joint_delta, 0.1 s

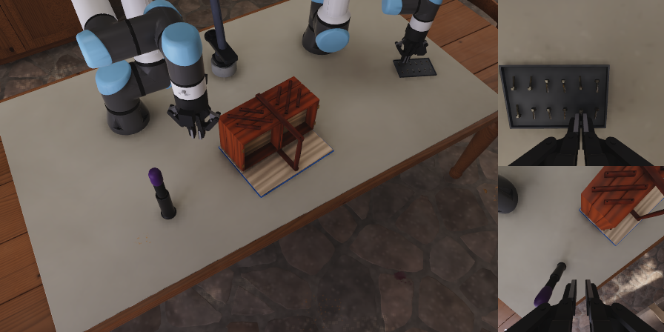R joints -4 -11 104 93 90 -143, 476 -310 321, 0 0 -100, 66 75 0, 13. L joints -62 -1 145 144 90 93, 327 641 33, -1 0 -100, -42 -91 0, 3. Camera 1093 -509 1119, -48 27 -83, 49 87 0

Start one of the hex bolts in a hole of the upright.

R540511493502498620499 L500462487442490495501
